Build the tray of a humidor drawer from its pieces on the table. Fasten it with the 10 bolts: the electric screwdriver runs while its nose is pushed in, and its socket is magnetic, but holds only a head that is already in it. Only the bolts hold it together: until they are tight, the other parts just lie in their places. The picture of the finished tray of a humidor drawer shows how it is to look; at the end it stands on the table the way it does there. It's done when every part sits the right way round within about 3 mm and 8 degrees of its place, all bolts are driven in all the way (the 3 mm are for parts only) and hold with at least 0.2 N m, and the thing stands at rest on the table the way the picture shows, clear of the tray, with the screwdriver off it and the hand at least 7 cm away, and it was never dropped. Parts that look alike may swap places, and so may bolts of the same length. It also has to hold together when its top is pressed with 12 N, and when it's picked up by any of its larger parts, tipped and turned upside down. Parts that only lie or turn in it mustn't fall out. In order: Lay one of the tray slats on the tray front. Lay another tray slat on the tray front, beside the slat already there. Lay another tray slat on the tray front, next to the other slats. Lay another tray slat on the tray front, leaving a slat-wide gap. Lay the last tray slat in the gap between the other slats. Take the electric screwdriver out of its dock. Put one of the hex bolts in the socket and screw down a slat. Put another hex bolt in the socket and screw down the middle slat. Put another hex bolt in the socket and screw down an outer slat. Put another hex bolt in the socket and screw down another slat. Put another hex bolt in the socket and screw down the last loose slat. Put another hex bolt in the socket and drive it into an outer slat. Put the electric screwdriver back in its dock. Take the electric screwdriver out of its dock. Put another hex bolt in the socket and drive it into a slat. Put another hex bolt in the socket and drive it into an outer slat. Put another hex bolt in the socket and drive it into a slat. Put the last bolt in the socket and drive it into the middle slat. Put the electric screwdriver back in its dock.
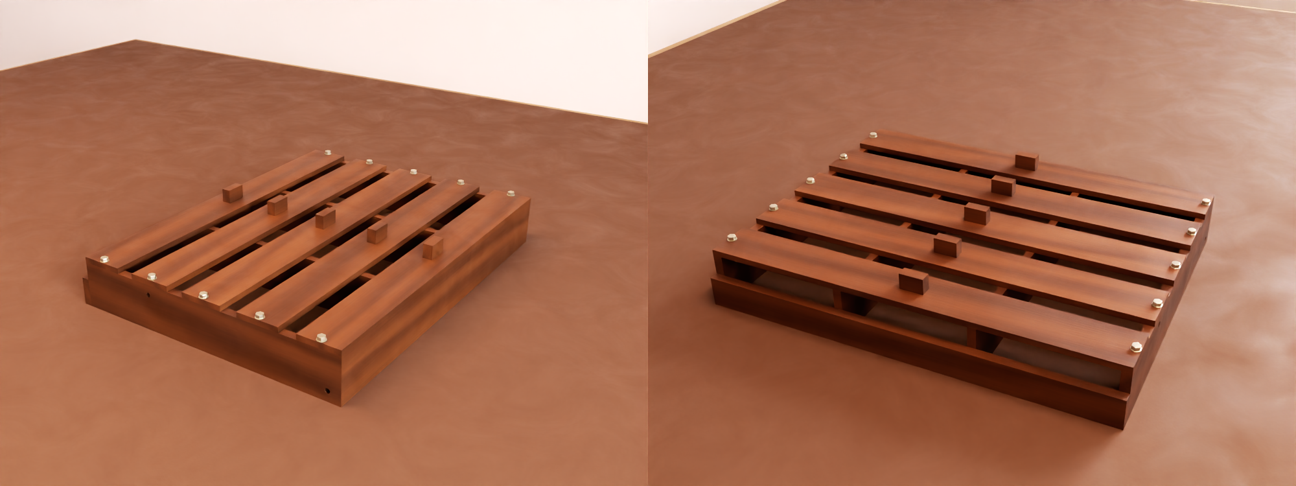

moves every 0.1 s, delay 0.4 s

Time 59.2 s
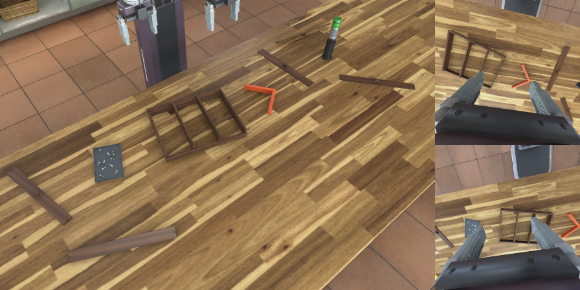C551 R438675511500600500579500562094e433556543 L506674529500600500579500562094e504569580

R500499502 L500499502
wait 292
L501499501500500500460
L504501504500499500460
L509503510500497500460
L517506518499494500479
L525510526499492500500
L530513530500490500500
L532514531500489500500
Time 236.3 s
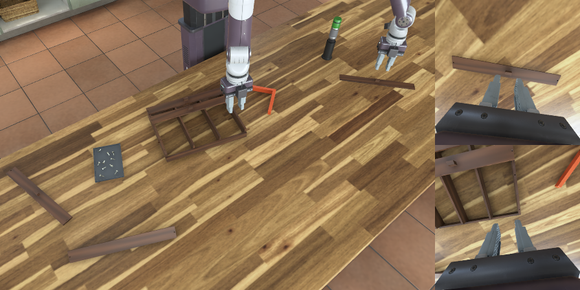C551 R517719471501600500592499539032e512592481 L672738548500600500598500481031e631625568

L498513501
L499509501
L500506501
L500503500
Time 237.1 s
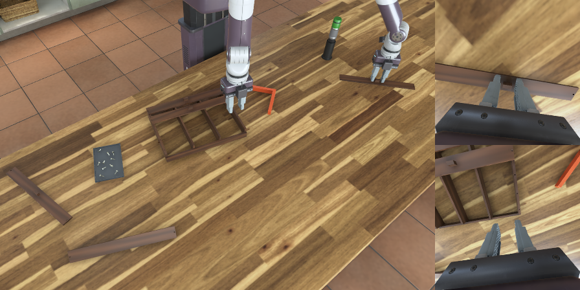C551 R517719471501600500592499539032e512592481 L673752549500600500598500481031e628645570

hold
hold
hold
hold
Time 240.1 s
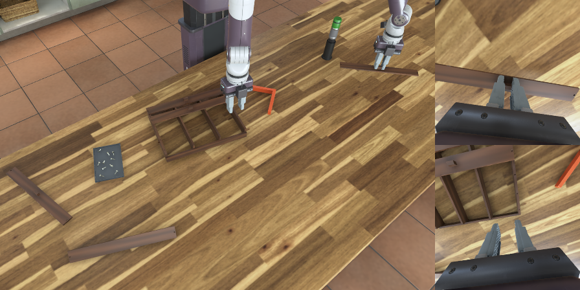C551 R517719471500600500592499539032e512592481 L666734548501600499599499483017e630619566

L452500496500494501500
L452501496500494501500
L452501495500494501500
L452501494500494501500
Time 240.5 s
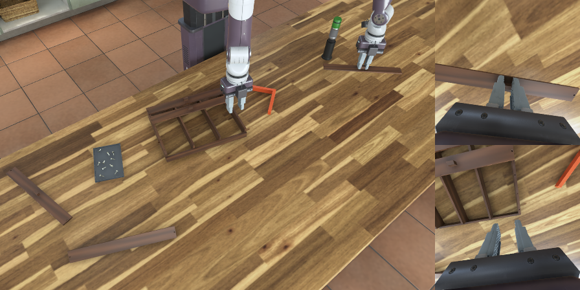C551 R517719471500600500592499539032e512592481 L647732545501600500600499492017e624610560

L451500494500494500500e476498475
L452499494500495500500
L453499493500495500500
L451500494500494501500
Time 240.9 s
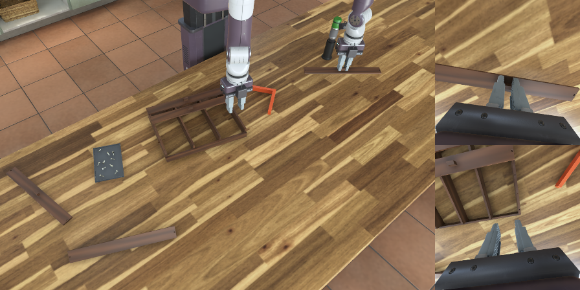C551 R517719471501600500592499539032e512592481 L626733543501600500600499501017e616607552

L450500494500494501500
L451499494500494501500
L452498493499494501500
L451499494499494501500
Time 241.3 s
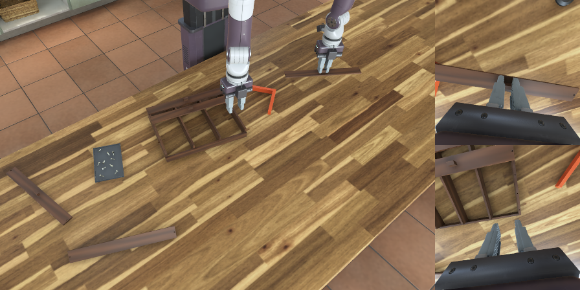C551 R517719471500600501592499539032e512593481 L606733540501600500600499509017e603606542

L452499494499494501500
L452499493500494501500
L451498492500494501500e451499491
L451497492500494501500
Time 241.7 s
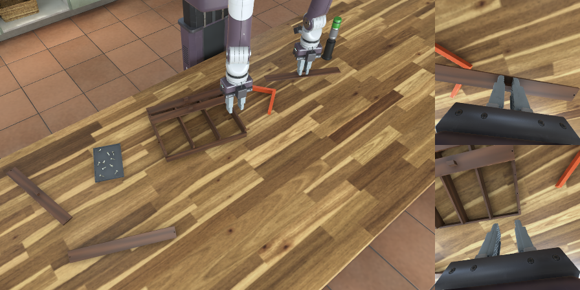C551 R517719471501600500592499539032e512592481 L585733536501600500598499519017e585606533

L451498493500494501500
L451499494499495501500
L454500494499495501500
L462500495500495501500
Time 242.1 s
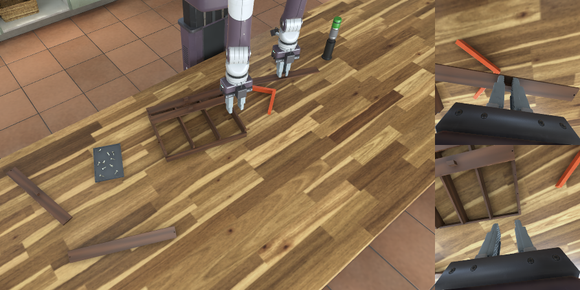C551 R517719471501600500592499539032e512592481 L564732533501600500596499528017e563605528

L474500497500497501500
L485500497500498501500
L494500499500499501500
hold
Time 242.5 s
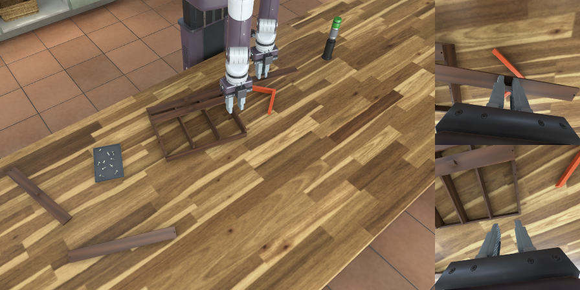C551 R517719471501600500592499539032e512592481 L543732529501600500593499536017e542605530

hold
hold
hold
hold
